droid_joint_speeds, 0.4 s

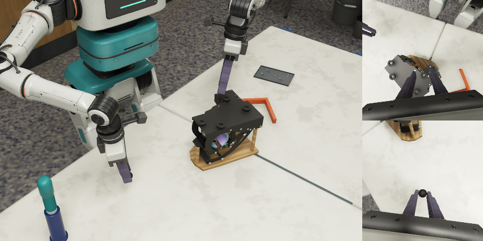R joints 80 55 -89 87 -87 77 -29, 504 -292 73, 0 19 -98, 87 -49 -9, 28. L joints 84 32 -72 94 91 -95 103, 485 96 201, 1 -20 -98, -66 73 -15, 44. Torso joints 338. Base. Camera 1258 -737 971, -59 51 -63, 64 77 2

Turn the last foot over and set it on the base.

[0.00, 0.23, 0.12, 0.29, 0.59, -0.22, -0.07, 0.81, -0.25, 0.40, 0.28, 0.32, 0.31, 0.45, -0.21, 0.66, -0.003, 0.000, 0.000, 0.000]
